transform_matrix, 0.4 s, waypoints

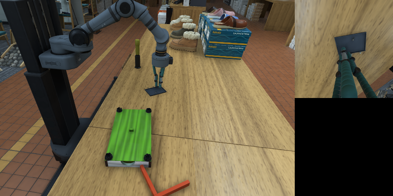R 638 12 31, 0 0 -100, -38 -92 0, 15. Base. Camera 695 -981 610, -11 82 -57, 99 14 2
matrix: 0.924 -0.382 -0.003 0.638 -0.382 -0.924 0.000 0.012 -0.003 0.001 -1.000 0.031; gripper: 0.015
base: 0.000 0.000 0.000

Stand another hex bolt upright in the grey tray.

matrix: 0.924 -0.382 -0.003 0.638 -0.382 -0.924 0.000 0.012 -0.002 0.001 -1.000 0.015; gripper: 0.013
